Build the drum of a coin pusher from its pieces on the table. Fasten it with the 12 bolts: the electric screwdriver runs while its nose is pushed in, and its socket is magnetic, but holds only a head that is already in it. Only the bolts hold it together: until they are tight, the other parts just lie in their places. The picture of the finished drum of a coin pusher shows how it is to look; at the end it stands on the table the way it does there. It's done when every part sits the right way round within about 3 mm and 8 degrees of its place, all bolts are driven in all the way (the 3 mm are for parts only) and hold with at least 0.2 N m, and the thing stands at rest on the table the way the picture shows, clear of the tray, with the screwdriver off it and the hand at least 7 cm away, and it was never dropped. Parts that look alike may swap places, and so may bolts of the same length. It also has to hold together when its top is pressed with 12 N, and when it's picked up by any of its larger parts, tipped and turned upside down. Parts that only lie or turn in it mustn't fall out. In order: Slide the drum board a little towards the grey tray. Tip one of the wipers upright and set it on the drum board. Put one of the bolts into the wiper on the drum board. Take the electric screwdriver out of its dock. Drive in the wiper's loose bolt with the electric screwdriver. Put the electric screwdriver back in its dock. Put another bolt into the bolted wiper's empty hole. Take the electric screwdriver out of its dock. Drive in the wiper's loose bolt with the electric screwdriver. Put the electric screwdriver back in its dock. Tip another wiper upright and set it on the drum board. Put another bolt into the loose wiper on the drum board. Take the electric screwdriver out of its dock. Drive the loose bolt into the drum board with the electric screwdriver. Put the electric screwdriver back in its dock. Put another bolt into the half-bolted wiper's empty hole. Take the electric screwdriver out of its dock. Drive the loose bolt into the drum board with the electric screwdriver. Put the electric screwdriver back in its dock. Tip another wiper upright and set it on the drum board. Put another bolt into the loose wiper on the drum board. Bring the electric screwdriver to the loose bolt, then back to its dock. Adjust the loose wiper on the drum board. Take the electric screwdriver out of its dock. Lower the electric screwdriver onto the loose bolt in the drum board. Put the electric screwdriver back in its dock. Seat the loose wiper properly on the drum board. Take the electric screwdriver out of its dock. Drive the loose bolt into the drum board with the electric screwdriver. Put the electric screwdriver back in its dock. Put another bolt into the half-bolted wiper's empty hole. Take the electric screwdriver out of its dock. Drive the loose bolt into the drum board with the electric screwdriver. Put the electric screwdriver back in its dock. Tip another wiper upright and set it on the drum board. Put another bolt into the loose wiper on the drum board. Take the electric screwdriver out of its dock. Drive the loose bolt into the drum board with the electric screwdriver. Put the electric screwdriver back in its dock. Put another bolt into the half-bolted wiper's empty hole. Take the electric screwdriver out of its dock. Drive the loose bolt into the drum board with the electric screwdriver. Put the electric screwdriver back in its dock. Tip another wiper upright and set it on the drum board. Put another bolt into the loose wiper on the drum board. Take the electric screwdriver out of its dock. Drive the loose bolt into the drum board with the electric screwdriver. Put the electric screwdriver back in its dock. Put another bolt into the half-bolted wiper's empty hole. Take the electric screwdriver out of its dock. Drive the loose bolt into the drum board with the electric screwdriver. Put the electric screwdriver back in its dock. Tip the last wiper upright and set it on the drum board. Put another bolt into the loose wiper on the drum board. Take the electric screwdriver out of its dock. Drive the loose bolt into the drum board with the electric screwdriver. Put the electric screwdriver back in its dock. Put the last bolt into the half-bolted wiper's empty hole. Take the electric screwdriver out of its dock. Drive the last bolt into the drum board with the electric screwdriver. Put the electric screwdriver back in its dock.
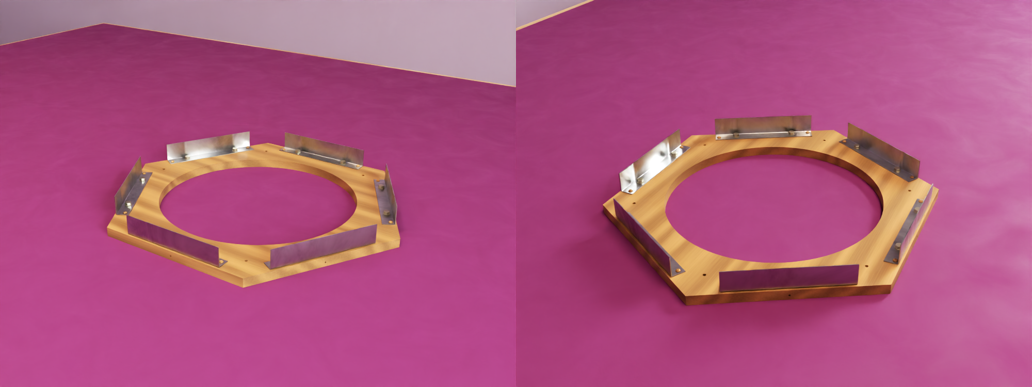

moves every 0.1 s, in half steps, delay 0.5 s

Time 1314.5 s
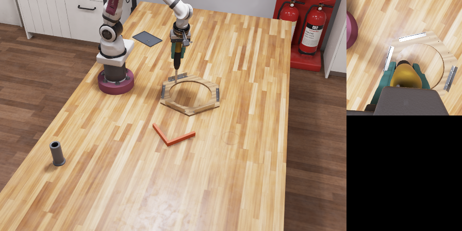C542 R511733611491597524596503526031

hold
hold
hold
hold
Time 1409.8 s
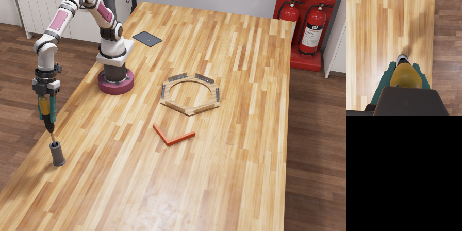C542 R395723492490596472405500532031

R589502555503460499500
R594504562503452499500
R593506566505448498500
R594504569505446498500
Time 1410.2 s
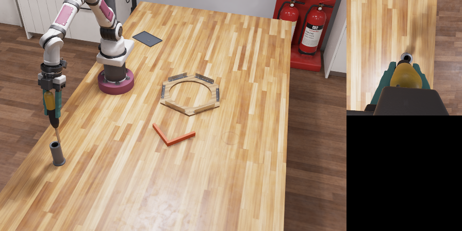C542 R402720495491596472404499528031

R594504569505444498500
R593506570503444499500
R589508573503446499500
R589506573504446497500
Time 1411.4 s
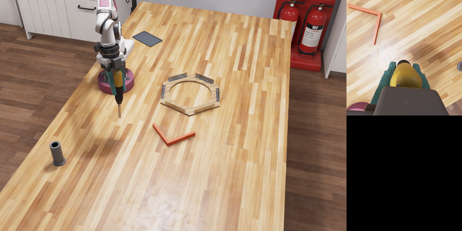C542 R457725535516597481428498431031

R582508583504448497500
R581506582502448496500
R581506582502446496500
R581506585502446496500
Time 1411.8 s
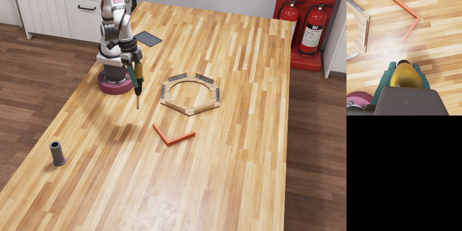C542 R474726551522597489458499409031

R581508587504446497500
R580506589504446495500
R576506587504448495500
R574506586503448495500
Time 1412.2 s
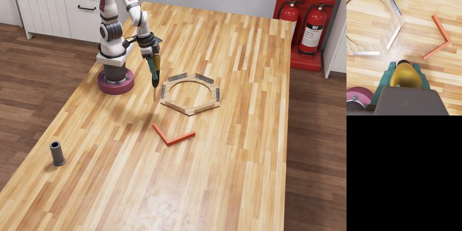C542 R491728567524597498494499400031

R573508588502448496500
R573508590502448496500
R573508590504448495500
R572510591504450495500
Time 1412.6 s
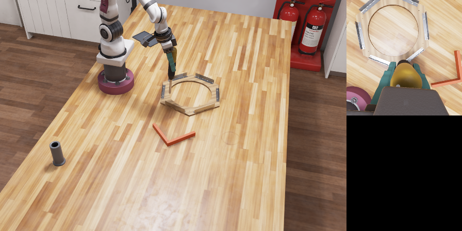C542 R508730585524597508531500405031

R570510591504456495500
R561510586503468495500
R549510579502482496500
R530514554
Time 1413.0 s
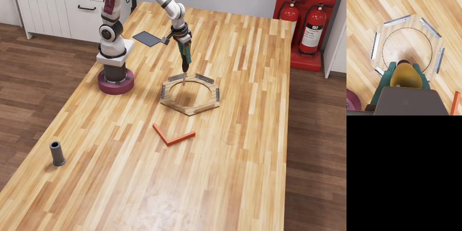C542 R521732600521597515559500420031

R513518528503498499500
R504514511
hold
hold
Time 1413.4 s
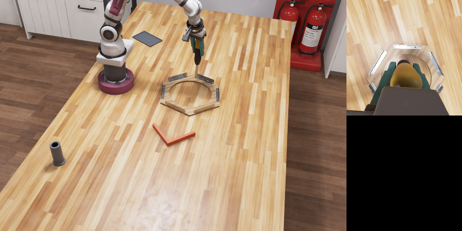C542 R535734619517596522581500441031

hold
hold
hold
hold
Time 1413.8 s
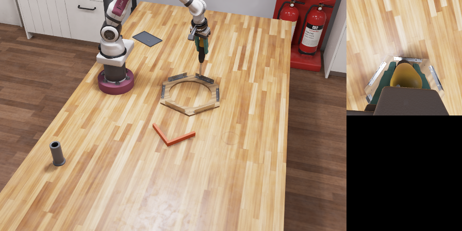C542 R539738626517596523583499444031

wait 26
R498502504
R497512512
R491520518
R492516516
hold
R497500501
hold
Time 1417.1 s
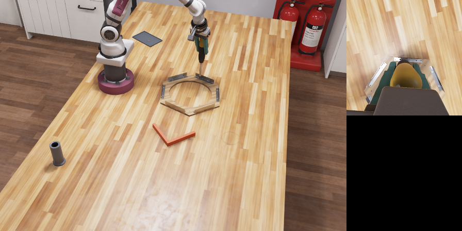C542 R539739627517596523583499444031

hold
hold
hold
hold
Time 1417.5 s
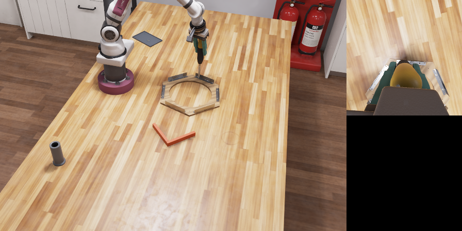C542 R538741629517596523583499444031

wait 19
R498498499501500498500
hold
hold
hold
hold
hold
hold
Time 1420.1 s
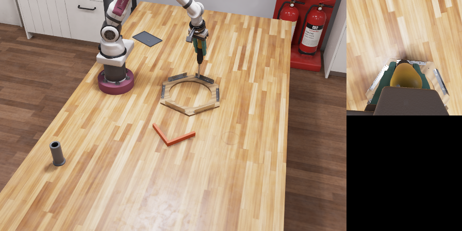C542 R537741629517596524583499444031

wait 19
R500502500
R500506500
R498506499
hold
hold
R500500500
hold
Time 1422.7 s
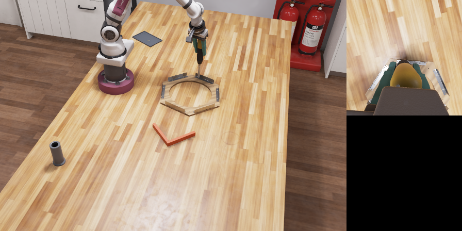C542 R537742629517596524583499444031

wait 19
R500502500
R500506500
R500508500
R500508500
hold
R500506500
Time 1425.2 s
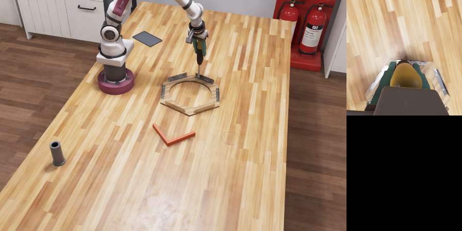C542 R537742629518595524583499444031

hold
hold
hold
hold
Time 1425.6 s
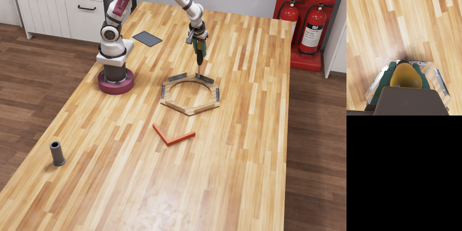C542 R537743629517595524583499444031

R499506502
hold
hold
hold
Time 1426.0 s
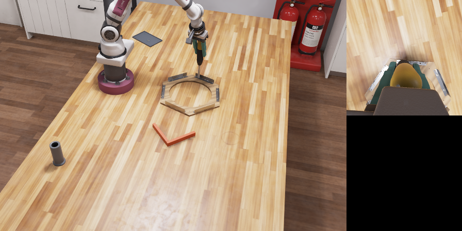C542 R537743629517595524583499444031

R500506500
hold
hold
hold
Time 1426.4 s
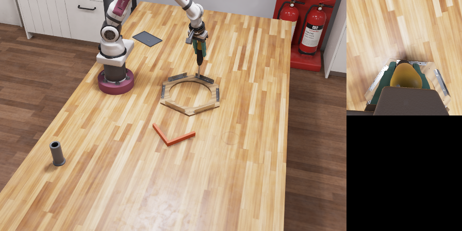C542 R537743629518596524583499444031

hold
R500506500
hold
hold
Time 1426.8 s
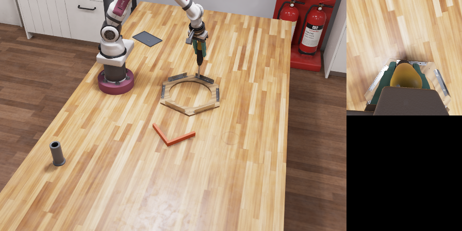C542 R537743629517596524583499444031

hold
hold
R500506500
hold
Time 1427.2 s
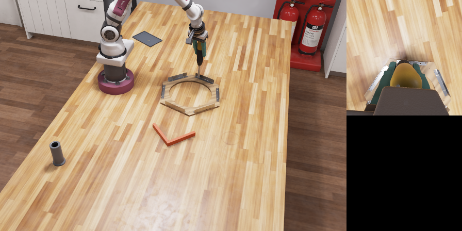C542 R537743629517596524583499444031

hold
hold
hold
R499506502
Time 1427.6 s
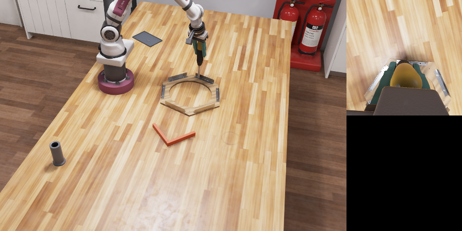C542 R537743629517595524583499444031

hold
R500506500
hold
hold
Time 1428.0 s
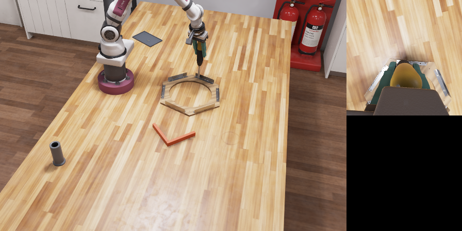C542 R537743629517595524583499444031

hold
hold
hold
hold
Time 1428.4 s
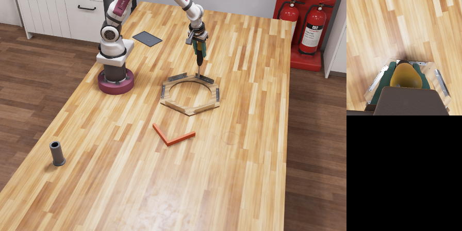C542 R537744629517595524583499444031

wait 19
R504506497503500504500
R507506494504500506500
R508506493506500507500
R509508491507500508500
R510506489508500511500
R511508490508502511500
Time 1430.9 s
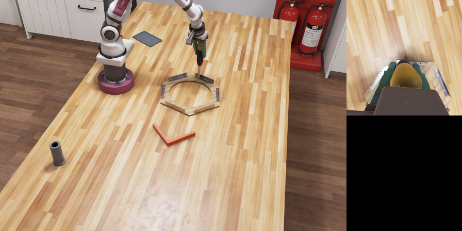C542 R538744629517595525583500444031

R509508491508502511500
R509508491506500510500
R509508491506500510500
R508508493506500510500
